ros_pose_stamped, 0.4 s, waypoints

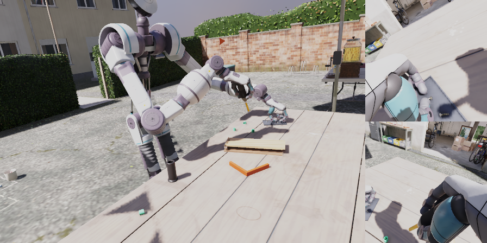R 558 186 1039, -3 38 -93, 98 18 5, 25, tips 22 35 153, 33 79 153, 8 82 153. L 638 556 767, 6 -4 -100, -97 -25 -5, 2, tips 24 -42 133, 27 -74 135, 9 -55 93. Base. Camera 1133 -1066 1352, -61 73 -31, 78 61 -11
right_pose: {position: {x: 0.5575, y: 0.1857, z: 1.0389}, orientation: {x: -0.623, y: -0.758, z: -0.140, w: 0.132}}
right_gripper: {position: 0.0249}
right_thumb: {thumb_x: 0.0223, thumb_y: 0.0352, thumb_z: 0.1527}
right_index: {index_x: 0.0334, index_y: 0.0793, index_z: 0.1534}
right_middle: {middle_x: 0.0083, middle_y: 0.0817, middle_z: 0.1530}
left_pose: {position: {x: 0.6384, y: 0.5563, z: 0.7674}, orientation: {x: -0.790, y: 0.612, z: -0.036, w: 0.001}}
left_gripper: {position: 0.0016}
left_thumb: {thumb_x: 0.0239, thumb_y: -0.0425, thumb_z: 0.1329}
left_index: {index_x: 0.0270, index_y: -0.0743, index_z: 0.1354}
left_middle: {middle_x: 0.0089, middle_y: -0.0546, middle_z: 0.0926}
base: {forward: 0.0000, left: 0.0000, turn_left: 0.000}

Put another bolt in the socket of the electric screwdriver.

right_pose: {position: {x: 0.5578, y: 0.1860, z: 1.0394}, orientation: {x: -0.622, y: -0.757, z: -0.142, w: 0.137}}
right_gripper: {position: 0.0100}
right_thumb: {thumb_x: 0.0247, thumb_y: 0.0622, thumb_z: 0.1437}
right_index: {index_x: 0.0314, index_y: 0.0687, index_z: 0.1495}
right_middle: {middle_x: 0.0084, middle_y: 0.0696, middle_z: 0.1485}
left_pose: {position: {x: 0.6385, y: 0.5557, z: 0.7612}, orientation: {x: -0.791, y: 0.611, z: -0.034, w: 0.002}}
left_thumb: {thumb_x: 0.0240, thumb_y: -0.0422, thumb_z: 0.1329}
left_index: {index_x: 0.0270, index_y: -0.0745, index_z: 0.1354}
left_middle: {middle_x: 0.0089, middle_y: -0.0547, middle_z: 0.0922}
base: {forward: 0.0007, left: -0.0006, turn_left: 0.000}
